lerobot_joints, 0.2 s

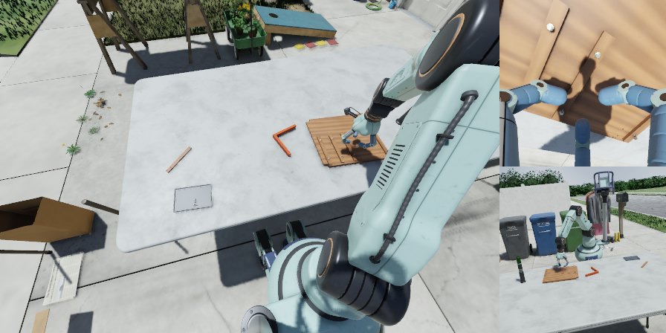R joints 41 30 99 4 39 52, 359 -358 55, -2 -10 -100, -9 -99 10, 39, tips 0 -28 133, 24 14 132, -24 14 133. Torso joints 180. Base. Head -14 62. Camera 41 194 650, 46 -11 -88, -24 -97 0
{"j1.pos": 40.9, "j2.pos": 30.3, "j3.pos": 99.2, "j4.pos": 4.0, "j5.pos": 39.5, "j6.pos": 52.3, "grip.pos": 28, "thumb_x.pos": 0.0, "thumb_y.pos": -27.8, "thumb_z.pos": 132.6, "index_x.pos": 24.1, "index_y.pos": 13.6, "index_z.pos": 132.4, "middle_x.pos": -24.1, "middle_y.pos": 13.7, "middle_z.pos": 132.6, "t1.pos": 180.0, "forward.pos": 0.0, "left.pos": 0.0, "turn_left.pos": 0.0, "pan.pos": -14.0, "tilt.pos": 61.9}

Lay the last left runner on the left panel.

{"j1.pos": 40.9, "j2.pos": 30.2, "j3.pos": 99.2, "j4.pos": 4.0, "j5.pos": 39.5, "j6.pos": 52.2, "grip.pos": 28, "thumb_x.pos": 0.0, "thumb_y.pos": -27.7, "thumb_z.pos": 132.6, "index_x.pos": 24.2, "index_y.pos": 13.6, "index_z.pos": 132.3, "middle_x.pos": -24.4, "middle_y.pos": 13.7, "middle_z.pos": 132.4, "t1.pos": 180.0, "forward.pos": -0.2, "left.pos": 0.0, "turn_left.pos": 0.0, "pan.pos": -14.2, "tilt.pos": 61.8}
